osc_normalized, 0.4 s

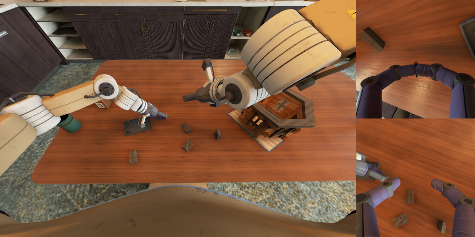R 422 -64 261, 65 27 -71, 39 -92 0, 48, tips 0 -33 146, 0 32 146. L 455 85 55, 21 -47 -86, 29 87 -40, 0, tips 0 7 129, 0 -6 130. Base. Head 0 55. Camera 96 1 575, 57 0 -82, 0 -100 0

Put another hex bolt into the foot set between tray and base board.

[0.000, 0.000, 0.000, 0.000, 0.000, 0.000, 0.22, 0.000, 0.000, 0.000, 0.000, 0.000, 0.000, -0.019, -0.163, 0.010, -0.267, 0.253, 0.499, 1.00, 0.000, 0.000, 0.000, 0.000, 0.000, 0.000, 0.000, 0.000, 0.000, 0.000, 0.000]
